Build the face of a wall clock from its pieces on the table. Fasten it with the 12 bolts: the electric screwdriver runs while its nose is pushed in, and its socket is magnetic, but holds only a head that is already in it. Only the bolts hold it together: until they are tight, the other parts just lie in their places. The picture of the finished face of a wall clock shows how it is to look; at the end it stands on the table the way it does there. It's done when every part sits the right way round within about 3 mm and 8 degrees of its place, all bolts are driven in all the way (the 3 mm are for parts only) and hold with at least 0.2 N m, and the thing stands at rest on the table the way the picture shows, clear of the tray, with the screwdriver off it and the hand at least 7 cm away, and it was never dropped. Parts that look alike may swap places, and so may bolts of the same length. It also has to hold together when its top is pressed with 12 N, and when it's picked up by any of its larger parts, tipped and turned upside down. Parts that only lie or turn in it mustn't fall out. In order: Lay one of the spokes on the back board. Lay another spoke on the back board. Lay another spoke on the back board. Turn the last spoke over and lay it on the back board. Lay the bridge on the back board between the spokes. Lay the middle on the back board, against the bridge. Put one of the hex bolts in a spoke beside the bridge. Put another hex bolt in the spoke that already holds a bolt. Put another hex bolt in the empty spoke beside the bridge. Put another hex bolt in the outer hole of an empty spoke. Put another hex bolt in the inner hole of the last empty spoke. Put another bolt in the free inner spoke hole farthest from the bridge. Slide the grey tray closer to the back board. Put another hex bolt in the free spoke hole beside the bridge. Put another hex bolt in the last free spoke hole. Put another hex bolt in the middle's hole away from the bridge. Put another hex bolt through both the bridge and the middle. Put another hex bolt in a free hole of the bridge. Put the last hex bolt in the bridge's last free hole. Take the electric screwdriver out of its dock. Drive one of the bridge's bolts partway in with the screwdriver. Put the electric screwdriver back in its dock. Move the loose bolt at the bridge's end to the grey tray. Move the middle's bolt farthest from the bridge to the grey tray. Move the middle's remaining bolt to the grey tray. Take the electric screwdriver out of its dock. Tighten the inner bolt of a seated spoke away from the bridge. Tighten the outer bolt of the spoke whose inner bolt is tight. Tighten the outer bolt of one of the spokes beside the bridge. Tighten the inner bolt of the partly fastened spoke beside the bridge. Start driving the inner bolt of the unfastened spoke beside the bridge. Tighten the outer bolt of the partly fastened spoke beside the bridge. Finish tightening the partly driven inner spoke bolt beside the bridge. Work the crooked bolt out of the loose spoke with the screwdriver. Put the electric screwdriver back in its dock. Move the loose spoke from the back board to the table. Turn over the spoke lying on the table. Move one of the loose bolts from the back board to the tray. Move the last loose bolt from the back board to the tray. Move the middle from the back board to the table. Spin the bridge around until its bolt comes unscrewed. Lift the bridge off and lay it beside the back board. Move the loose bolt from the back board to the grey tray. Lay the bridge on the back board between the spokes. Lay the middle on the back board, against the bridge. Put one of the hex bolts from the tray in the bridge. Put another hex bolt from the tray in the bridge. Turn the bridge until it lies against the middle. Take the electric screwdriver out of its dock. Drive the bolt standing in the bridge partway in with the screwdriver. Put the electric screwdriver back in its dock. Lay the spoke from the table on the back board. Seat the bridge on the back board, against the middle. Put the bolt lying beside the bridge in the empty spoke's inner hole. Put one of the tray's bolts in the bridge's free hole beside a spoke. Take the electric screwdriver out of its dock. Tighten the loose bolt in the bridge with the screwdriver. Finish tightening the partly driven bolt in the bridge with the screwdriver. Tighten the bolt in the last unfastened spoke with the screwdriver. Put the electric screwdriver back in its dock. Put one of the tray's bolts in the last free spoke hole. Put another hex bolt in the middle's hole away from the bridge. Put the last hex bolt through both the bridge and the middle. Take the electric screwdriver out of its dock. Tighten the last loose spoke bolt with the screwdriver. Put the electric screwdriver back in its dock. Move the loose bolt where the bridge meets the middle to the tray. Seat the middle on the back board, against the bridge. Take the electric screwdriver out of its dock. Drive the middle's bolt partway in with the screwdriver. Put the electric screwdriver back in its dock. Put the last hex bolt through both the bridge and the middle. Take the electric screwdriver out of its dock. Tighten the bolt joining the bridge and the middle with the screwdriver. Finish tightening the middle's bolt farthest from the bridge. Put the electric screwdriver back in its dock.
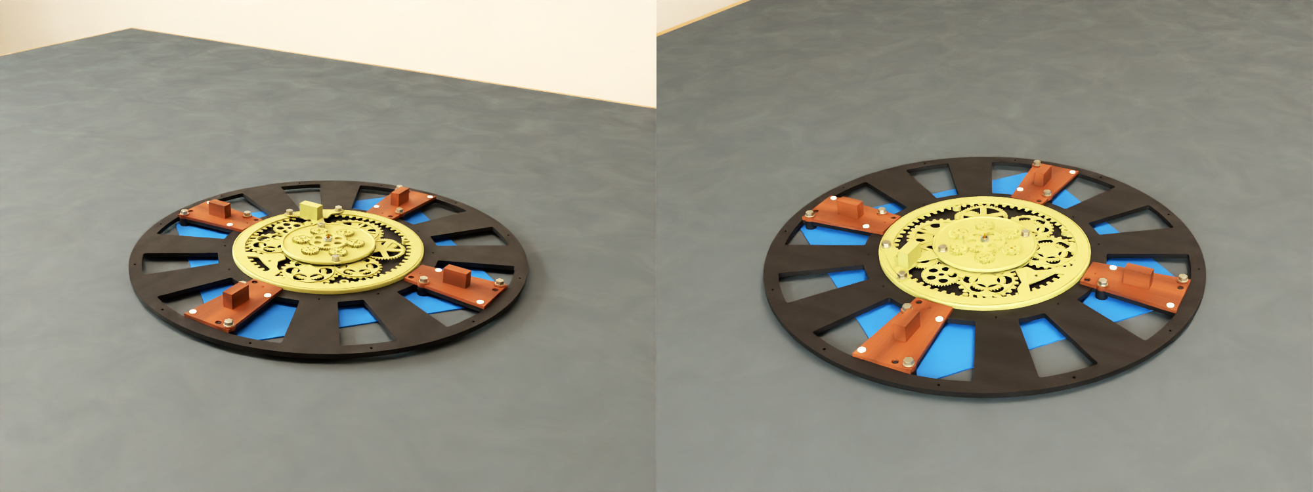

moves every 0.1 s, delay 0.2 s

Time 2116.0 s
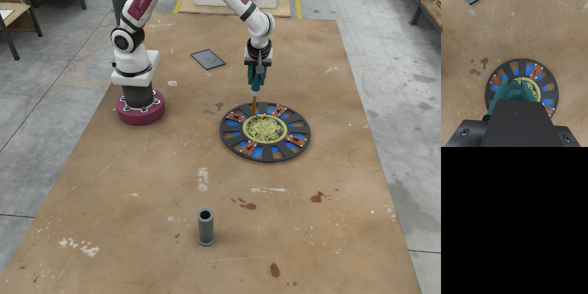C543 R533661500505594535599499488028

hold
R500502500
hold
R500502500
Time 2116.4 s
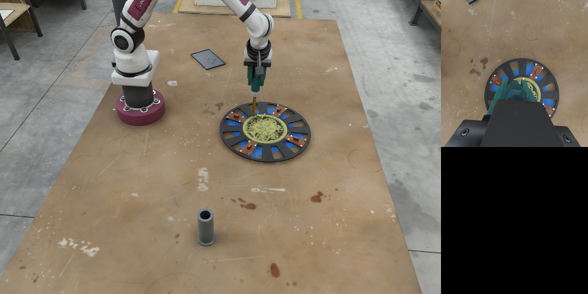C543 R532662500505594535599499488028

R500503500
hold
R500503500
hold
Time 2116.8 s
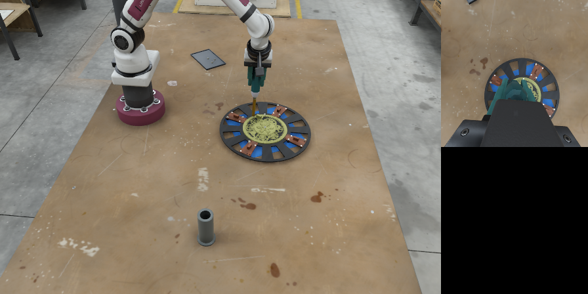C543 R533662500505594535599499488028

R500503500
hold
R500503500
hold
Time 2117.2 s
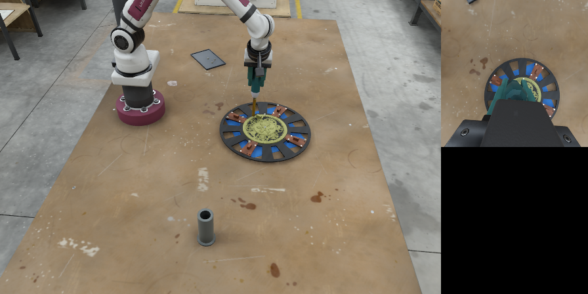C543 R533662499505594535599499488028

hold
R499503500
hold
R500503500
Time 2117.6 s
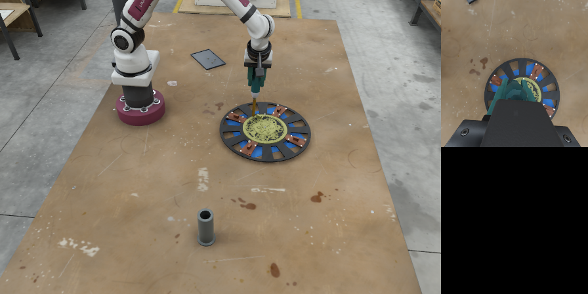C543 R533662499505594535599499488028

hold
hold
hold
hold
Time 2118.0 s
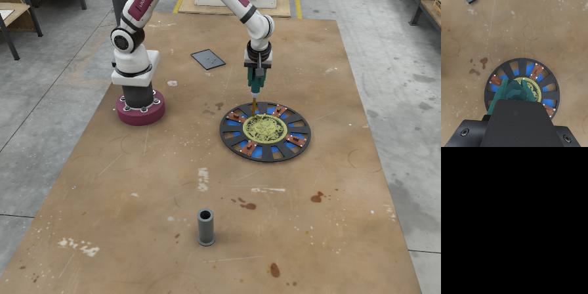C543 R533663499505593535599499489028

hold
hold
R500503500
hold
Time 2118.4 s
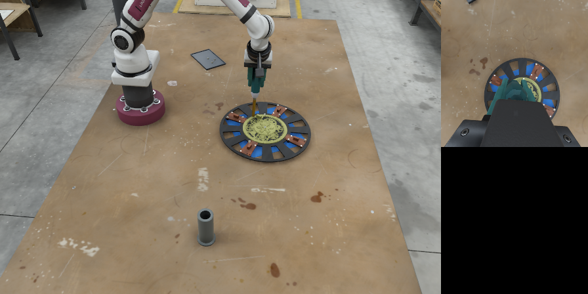C543 R533663499505593535599499489028

R500504500
hold
hold
hold
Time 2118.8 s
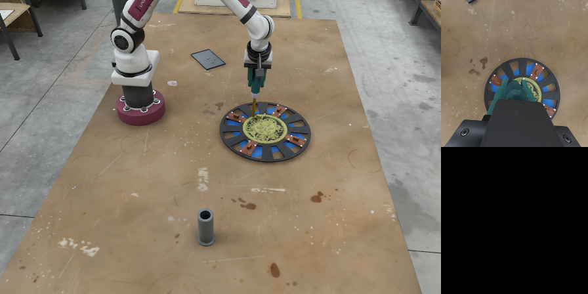C543 R533663499505593535599499488028

hold
hold
hold
R500503500
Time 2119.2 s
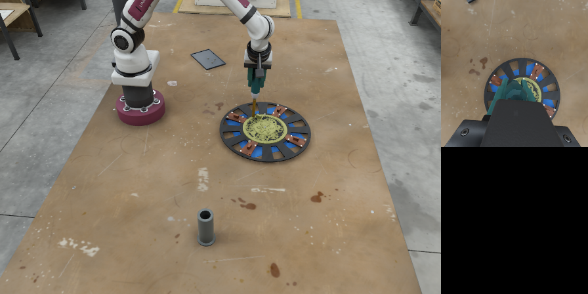C543 R533663499505593535599499488028

hold
hold
R500503500
hold
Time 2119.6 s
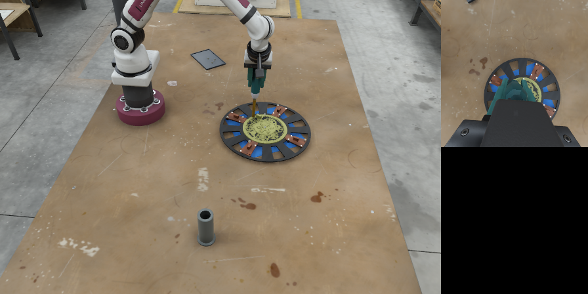C543 R533663499505593535599499488028

R500504500
R499504500500500500500
hold
hold
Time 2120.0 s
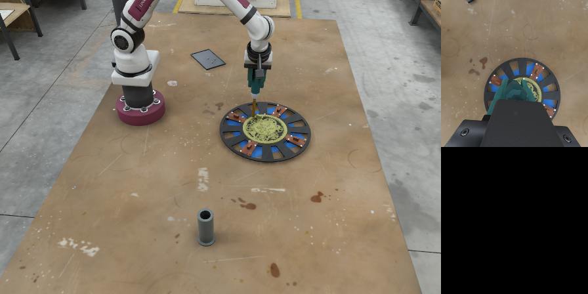C543 R533663499505593535599499488028

hold
hold
R500503500
hold
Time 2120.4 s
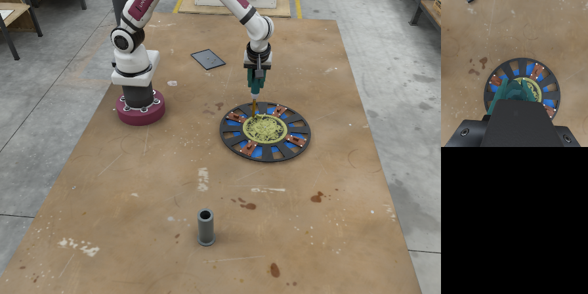C543 R532663499505593535599499488028

hold
hold
hold
hold
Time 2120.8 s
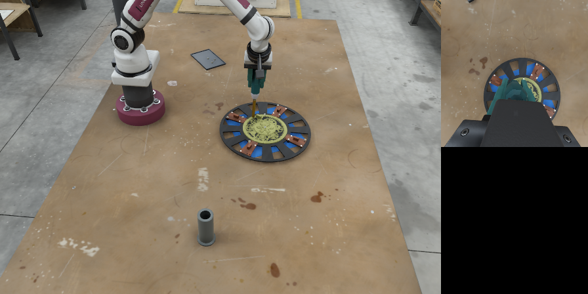C543 R533663499505593535599499489028

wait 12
R500502503498500501500
R501501508493500501500
R502501513488500502500
R501503517485500502500
